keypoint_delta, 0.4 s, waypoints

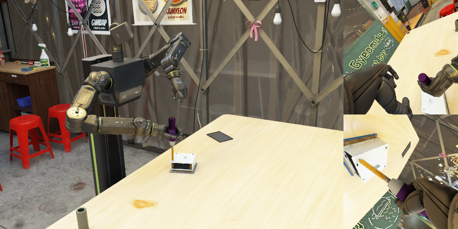R 9 655 1628, 84 26 -48, 47 11 88, 0, tips 11 40 100, 17 39 104, 3 37 102, -10 38 102, -24 40 92. L 7 493 1692, 0 100 0, -44 0 90, 31, tips 13 -9 91, 13 -69 92, 6 -36 63, -8 -34 56, -18 -33 50. Base. Camera 837, -1 31 95, 100 5 0

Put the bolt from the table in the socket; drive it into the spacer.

R500500500498499497502500504t508527483i498478486m501496498r500500500l502498499 L482535472502500496498500504t500500500i500500500m500500500r500500500l500500499
